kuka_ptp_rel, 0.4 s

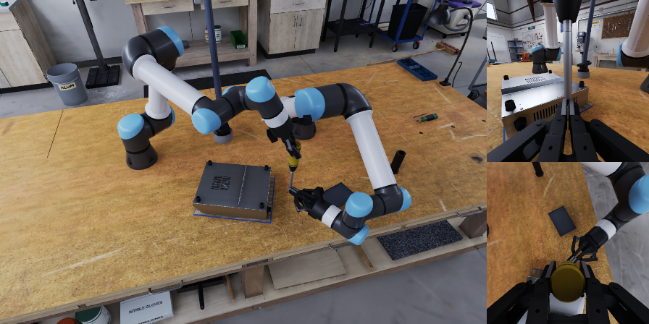R joints 36 21 79 121 71 -39, 518 171 313, 8 46 -88, 98 -20 -1, 36. L joints -2 54 67 32 60 0, 536 183 106, -86 -52 0, -52 86 0, 2. Camera 1235 -184 999, -71 17 -69, 25 97 -2

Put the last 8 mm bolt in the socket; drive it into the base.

R: PTP_REL {A1 0.04, A2 -0.09, A3 -0.51, A4 -0.59, A5 0.01, A6 0.04}
R: GRIP(26.2)
L: PTP_REL {A1 -0.06, A2 -0.07, A3 0.14, A4 0.06, A5 0.06, A6 0.00}
L: GRIP(0.0)
